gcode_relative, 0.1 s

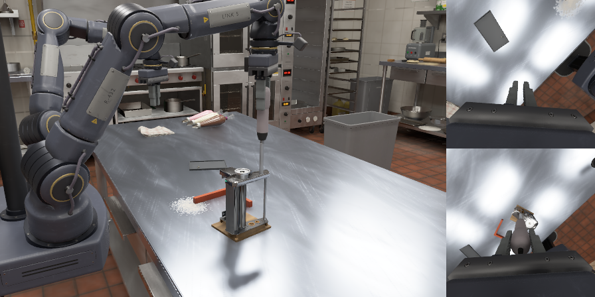R 547 -237 349, 0 0 -100, -72 -70 0, 35. L 440 327 269, 0 0 -100, -84 -54 0, 11. Base. Camera 34 -1049 529, 42 86 -30, 90 -45 0

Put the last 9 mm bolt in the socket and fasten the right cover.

T1 G91 G1 X0.0 Y0.0 Z0.0 A0.0 B0.0 C0.0 S24.8
T2 G91 G1 X7.4 Y-2.2 Z-8.8 A0.0 B0.0 C3.7 S13.0
